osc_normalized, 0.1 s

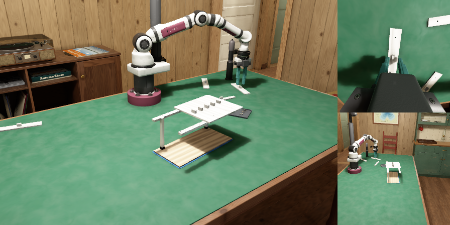R 162 520 40, 0 0 -100, -35 -94 0, 24. Camera 1231 -710 570, -75 52 -41, 57 82 0

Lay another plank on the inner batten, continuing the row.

[0.002, 0.002, -0.022, 0.000, 0.000, 0.000, 0.39]
